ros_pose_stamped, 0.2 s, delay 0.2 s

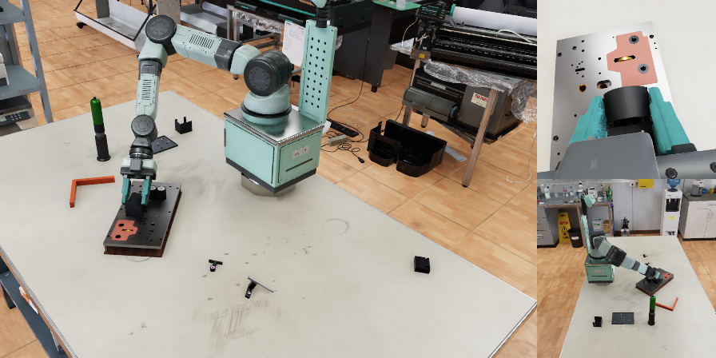R 462 -77 80, 54 55 -64, 71 -70 0, 46. Camera 1001 1020 933, -59 -60 -54, -74 68 5
pose: {position: {x: 0.4618, y: -0.0773, z: 0.0797}, orientation: {x: -0.836, y: -0.351, z: -0.389, w: 0.163}}
gripper: {position: 0.0458}

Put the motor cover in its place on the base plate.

gripper: {position: 0.0608}
